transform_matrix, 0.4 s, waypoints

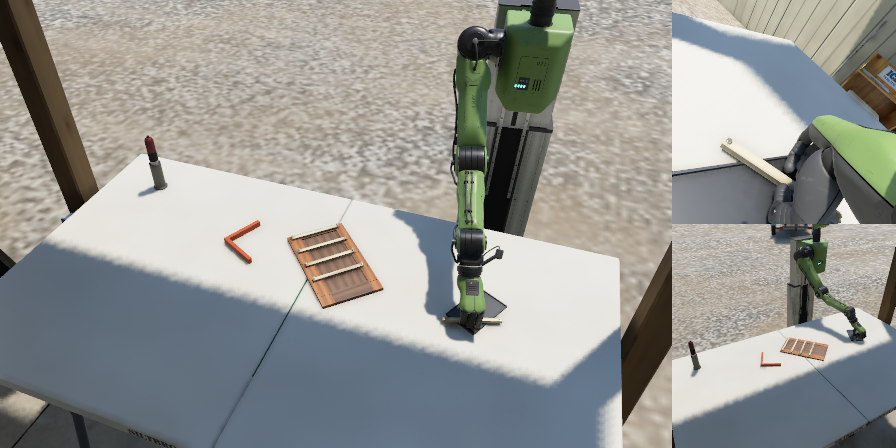R 672 -69 5, 0 -1 -100, 98 21 0, 7, tips 18 31 106, 18 63 107, 6 44 74, -10 40 66. Base. Camera 1713 -178 1197, -74 -19 -65, -24 97 -1
matrix: -0.209 0.978 0.002 0.672 0.978 0.209 -0.010 -0.069 -0.010 0.000 -1.000 0.005; gripper: 0.007; thumb: 0.018 0.031 0.106; index: 0.018 0.063 0.107; middle: 0.006 0.044 0.074; ring: -0.010 0.040 0.066
base: 0.000 0.000 0.000

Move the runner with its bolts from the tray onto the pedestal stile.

matrix: -0.209 0.978 0.002 0.672 0.978 0.209 -0.010 -0.070 -0.011 0.000 -1.000 0.002; thumb: 0.018 0.032 0.106; index: 0.017 0.063 0.107
